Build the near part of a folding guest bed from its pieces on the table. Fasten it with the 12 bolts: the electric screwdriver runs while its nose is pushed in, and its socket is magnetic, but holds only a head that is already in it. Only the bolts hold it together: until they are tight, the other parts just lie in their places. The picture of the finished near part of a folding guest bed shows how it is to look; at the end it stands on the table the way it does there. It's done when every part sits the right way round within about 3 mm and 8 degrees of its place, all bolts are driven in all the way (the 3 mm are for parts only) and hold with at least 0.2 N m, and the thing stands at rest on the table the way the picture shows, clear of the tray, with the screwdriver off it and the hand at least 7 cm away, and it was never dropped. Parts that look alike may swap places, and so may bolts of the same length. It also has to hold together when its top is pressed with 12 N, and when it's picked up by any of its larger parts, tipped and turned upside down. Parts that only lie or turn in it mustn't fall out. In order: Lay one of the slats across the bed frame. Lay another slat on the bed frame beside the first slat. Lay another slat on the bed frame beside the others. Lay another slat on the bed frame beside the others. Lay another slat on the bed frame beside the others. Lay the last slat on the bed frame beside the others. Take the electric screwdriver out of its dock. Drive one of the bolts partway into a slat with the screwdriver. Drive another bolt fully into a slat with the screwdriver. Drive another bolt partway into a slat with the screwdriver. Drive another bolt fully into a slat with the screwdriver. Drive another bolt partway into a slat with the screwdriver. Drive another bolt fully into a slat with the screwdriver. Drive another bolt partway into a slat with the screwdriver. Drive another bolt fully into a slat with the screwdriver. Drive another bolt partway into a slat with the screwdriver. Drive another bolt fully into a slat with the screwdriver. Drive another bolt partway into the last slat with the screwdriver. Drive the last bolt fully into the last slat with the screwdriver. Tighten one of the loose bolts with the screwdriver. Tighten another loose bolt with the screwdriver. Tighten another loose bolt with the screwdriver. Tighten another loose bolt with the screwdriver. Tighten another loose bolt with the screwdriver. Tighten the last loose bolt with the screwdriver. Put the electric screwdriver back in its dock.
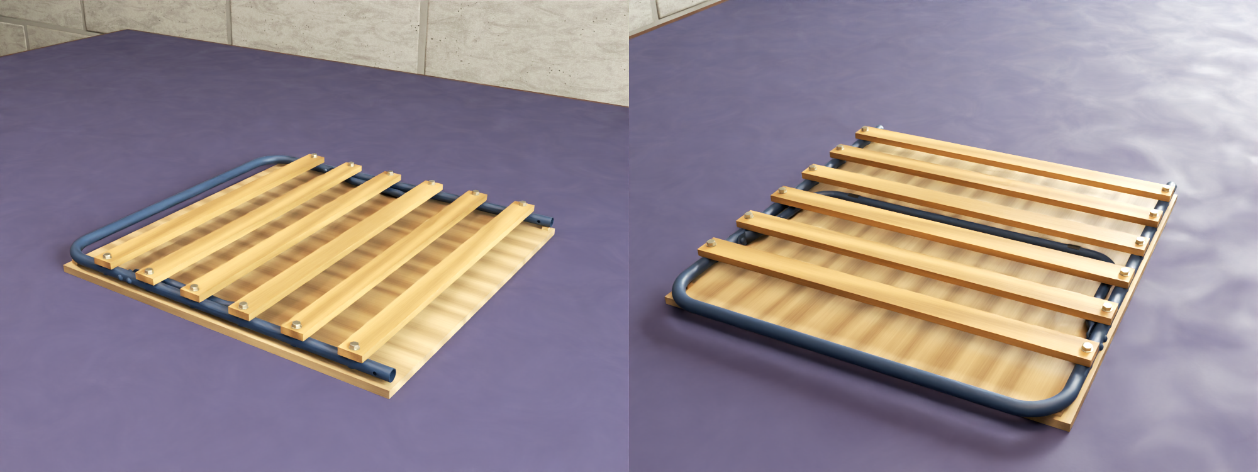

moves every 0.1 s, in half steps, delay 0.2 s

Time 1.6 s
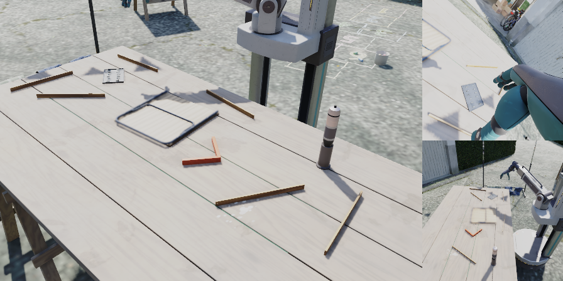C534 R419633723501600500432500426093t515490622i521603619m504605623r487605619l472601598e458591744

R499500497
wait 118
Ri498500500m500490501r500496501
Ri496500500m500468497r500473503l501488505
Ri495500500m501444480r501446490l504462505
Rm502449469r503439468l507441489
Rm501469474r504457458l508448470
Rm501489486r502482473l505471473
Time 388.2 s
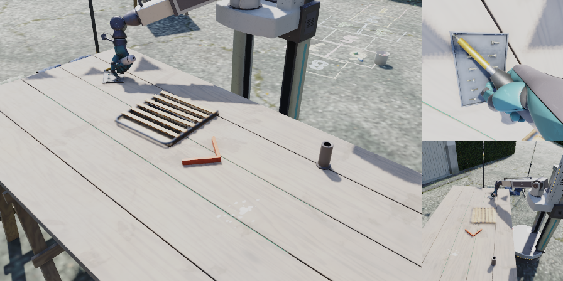C534 R393705687469554421549580535000t536565601i519531575m506529574r492525573l479529574e421647718

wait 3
R497498501495502502500
R494494500489508507500l503499474
R492492499483512511500
R492492499481514512500r499502481
R494492500481512512500
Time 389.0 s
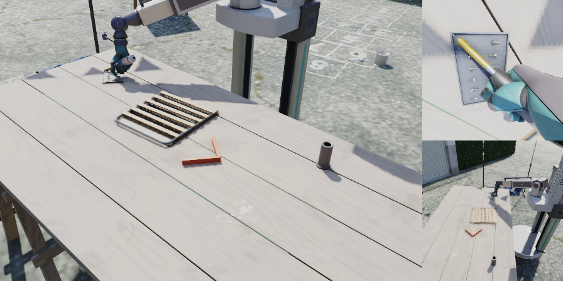C534 R392704687466550420548582531000t536565601i519531575m506529574r492525573l479529573e422647720

R493492502482512511500
R493492502481514512500
R493492502481514512500t498505498r500502481
R495492502481512512500
R495490502481512512500
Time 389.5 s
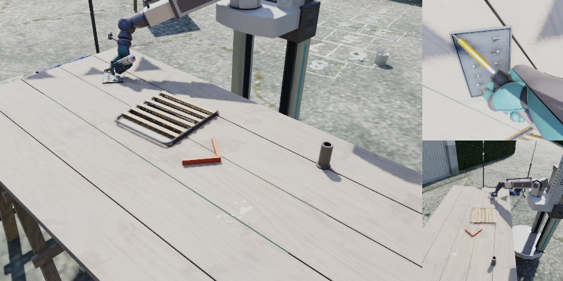C534 R390702687451531419540591511000t536565601i519531575m505529574r491525573l479529573e429651725

R495490502481514512500
R495490502482514511500
R495492502482514511500r501502481
R495492502481514512500
R495492502481514512500
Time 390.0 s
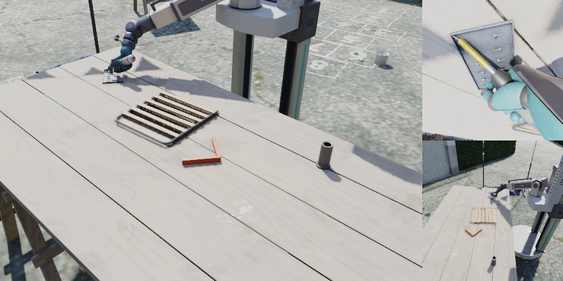C534 R388699687439511422529595490000t536565602i519531575m506529574r491525573l479529573e436655728

R497492503482512511500
R496492505482512511500
R498492506479514512500
R499492504481514512500l504499473
R497492503482514511500
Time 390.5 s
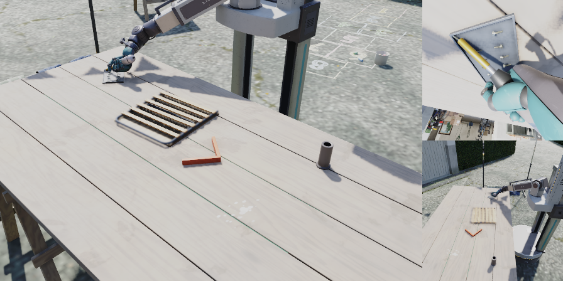C534 R386695688430491429516595472000t536565602i519531575m506529574r492525573l479529573e442661730

R496494505482514511500
R498492506482514511500r500502481
R498494506482514511500t497505496
R498494506482512511500
R501494504482512511500
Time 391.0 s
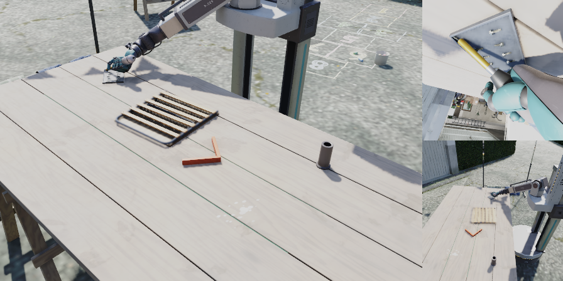C534 R386692690424471442500589455000t536565602i519531575m506529574r492525573l479529573e447668730

R500494506479514512500i501501482
R500494506479514512500
R498494506482514511500t498504498
R500494506482514511500
R500494506482512511500
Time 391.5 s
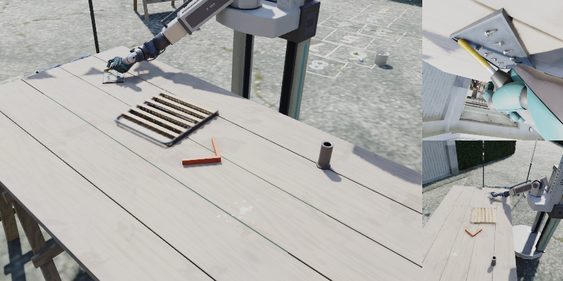C534 R385690692423452458483579441000t536566601i519531575m506529574r492525573l479529573e451675729

R501496504487510508500t498504499
R499496502
R496498499501500498500r499502481
R494498498505496493500
R495498496510492491500
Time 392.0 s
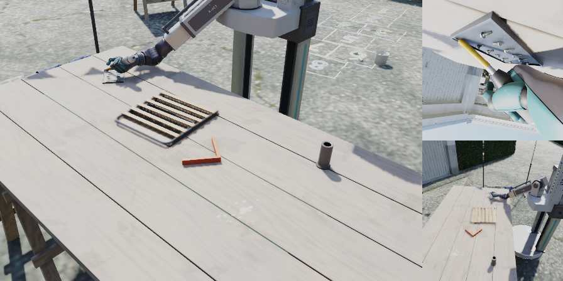C534 R386688694424441472471569434000t536565602i519531575m506529574r492525573l479528573e453681727

R496498494512490489500
R497500497511492491500t498505497m500503485
R499500497508494494500r500502481
Rl503499474
hold
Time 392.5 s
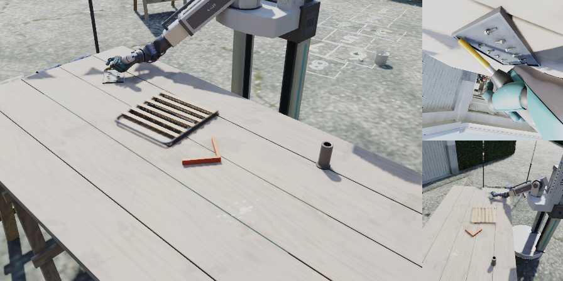C534 R385688694423448463479575438000t536565602i519531575m505529574r491525573l479528573e451677728

R499496497501500496500
R501492496
R504488495r501502481
R506484494
R504486495
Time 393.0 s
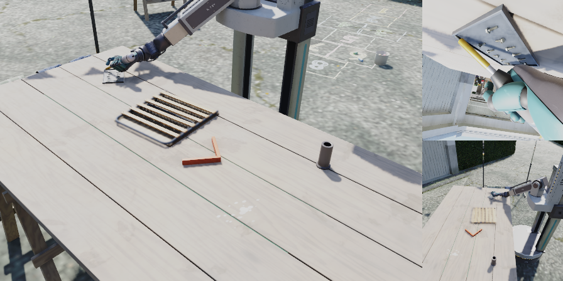C534 R385688693423450462481577439000t537565602i519531575m505529574r492525573l479528573e451675729

hold
Rl504499473
hold
Rt497505497
Rr500502481
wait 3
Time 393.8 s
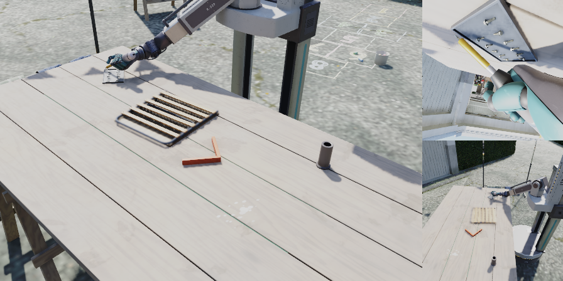C534 R386686693423450462481577439000t536565602i519531575m505529574r492525573l479528573e452673728

hold
hold
Rt498505497r499501481
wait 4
Rr500502481
hold
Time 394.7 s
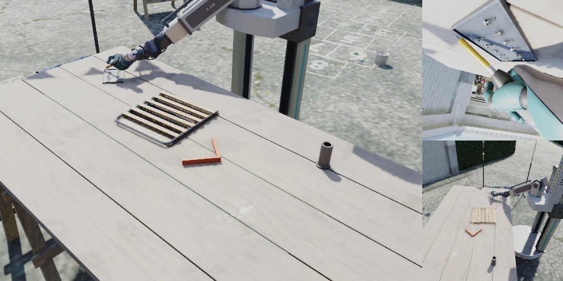C534 R386686693423450462481577439000t536565602i519531575m505529574r491525573l479528573e452673728

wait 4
Rr501502481
hold
hold
hold
Rt498504497
Rr500502481
hold
Rm501502485
hold
Rt498504499
hold
hold
hold
Rr499502481
hold
R501498498t497504497m500503485
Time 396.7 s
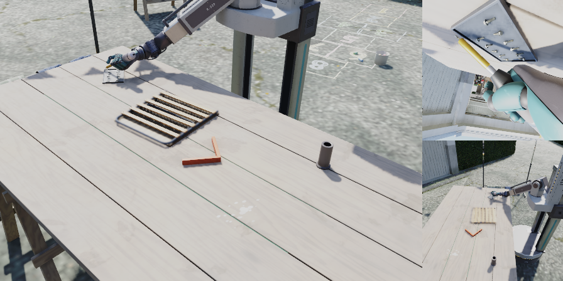C534 R386686693423450462481577439000t537565602i519531575m506529574r492525573l479528573e452673728

R510494491501496496500i500501482
R524488481503492492500
R540476463506488487500r500502481
R552466446510482482500
R545462431512476479500
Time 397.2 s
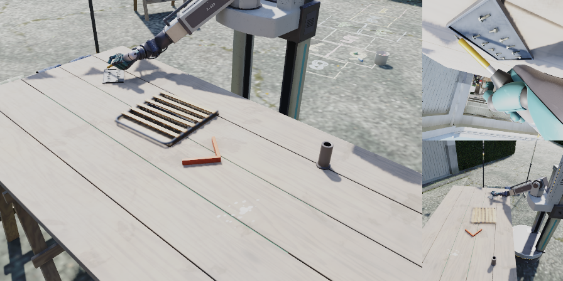C534 R388685691423451459484577439000t536565601i519531575m506529574r491525573l479528573e454671728

R532464420512472477500
R522468410514470477500
R523470404514470477500i501501482l503499474
R529476404514470477500t498504499
R537480405514470477500
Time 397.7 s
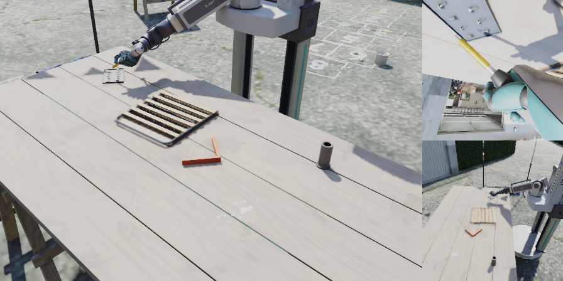C534 R399677672427469439509584446000t536566601i519531575m506529574r492525573l479528573e457655719

R545482408512472477500m500502485r501502481
R552482412512474479500
R559482415511474481500
R564486418513474481500
R569490422513476481500
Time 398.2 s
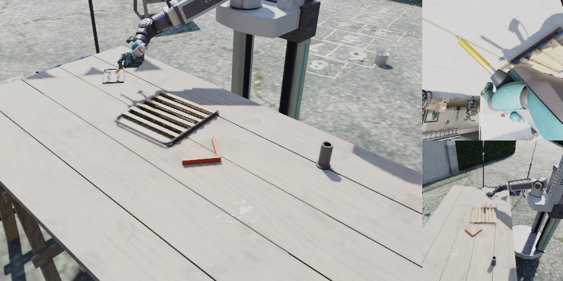C534 R410673647440489421537584461000t536565602i519531575m506529574r492525573l479528573e455643704

R571490423511476481500t498504497
R576490427510476482500l504500473
R579490430510478482500
R582494433510478482500r500502482
R585496436510478482500
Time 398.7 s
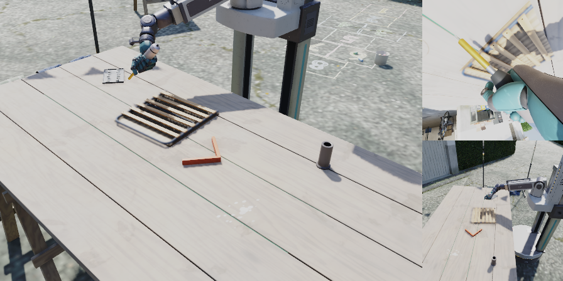C534 R429670627457505410556580478000t536565602i519531575m506529574r492525573l479528573e459636688

R588498441510478482500
R590498447510478482500
R593498452510478482500
R595498457508478482500
R598500462508478482500r499502482
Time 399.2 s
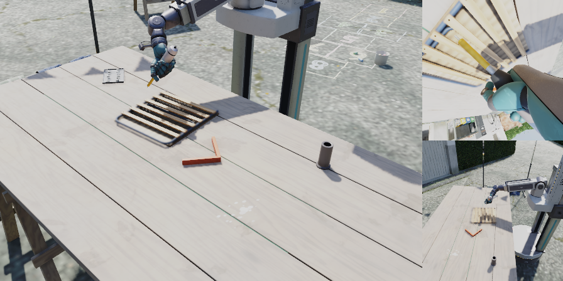C534 R453670611476518405569572496000t536565601i519531575m506529574r492525573l479528573e467632674

R597502466510478484500
R597502470510478484500
R600504475510478482500
R602506480510478482500r500502482l503499474
R601508484510478482500
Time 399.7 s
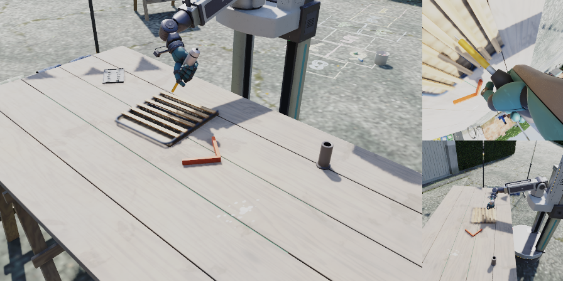C534 R479671601496528404577562515000t536565601i519531575m505529574r491525573l479528573e478631663

R600510486510476482500
R600512486511476481500
R589516486510478482500
R573520485509480486500
R546524488508486490500
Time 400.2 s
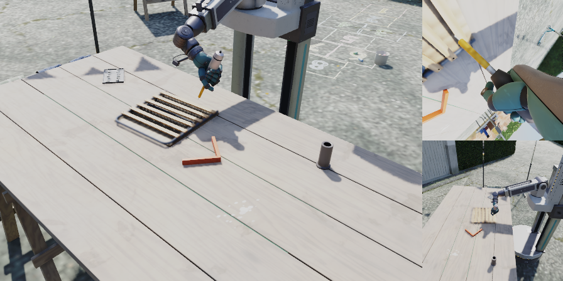C534 R507674597519535408581548534000t536565601i519531575m505529574r492525573l479528573e490633653

R521526495r501502482
R504522499
R500514500501498498500
R498506499l504500473
hold
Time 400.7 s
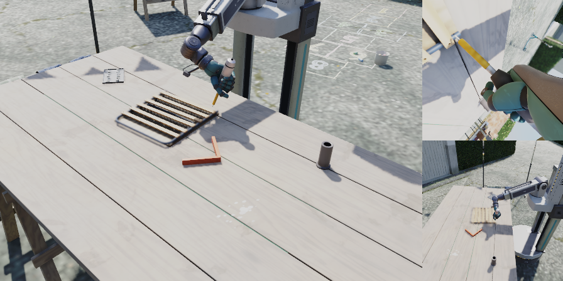C534 R519680595529537412580541544000t536565601i519531575m506529574r492525573l479528573e495639647

R497498501502500501500r500502482
hold
hold
R497498501502500501500
hold
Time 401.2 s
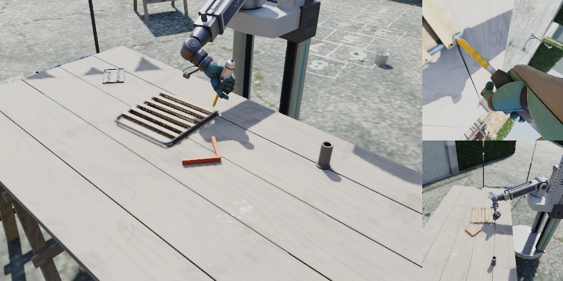C534 R519681595530537412580540544000t536565601i519531575m506529574r492525573l479528573e494640647

hold
R497498501502500501500
hold
Ri501501482
hold
hold
Rl503499474
Rr499502482
hold
hold
Rr500502482
hold
hold
hold
Rt497504499
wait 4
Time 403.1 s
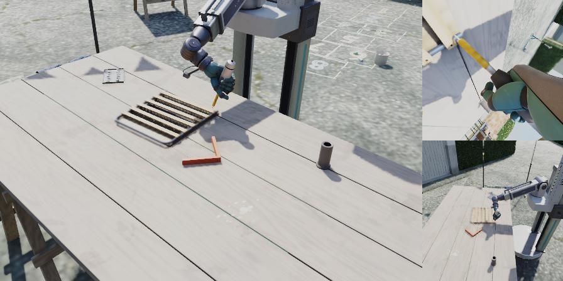C534 R519681595530537412580541545000t536565603i519531575m505529574r492525573l479528573e495640647

Rt497504497r501502482l504500473
hold
hold
Rt498504498
hold
hold
Rr500502482
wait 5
R498498495
R500500487501500503500
R502502482m500503485
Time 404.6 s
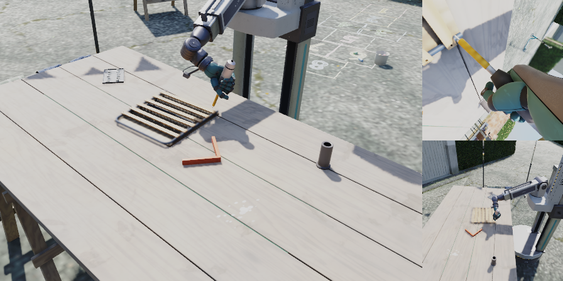C534 R519681595530537412580541545000t536565602i519531575m506529574r492525573l479528573e495640647

R501504484r499502482l503499474
R498504489
R498504493
R499502497
R498500499
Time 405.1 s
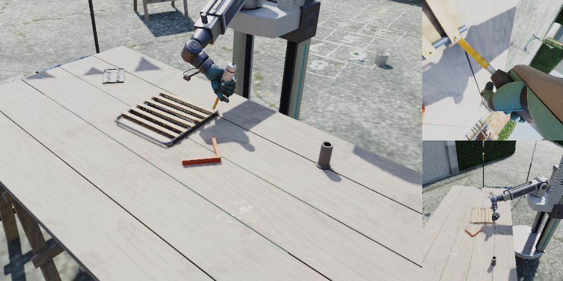C534 R519683591530538412579542545000t536565602i519531575m505529574r491525573l479528573e495641643

hold
Rr500502483
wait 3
R497500501r501502483
Rt498504497
hold
Rl504500473
hold
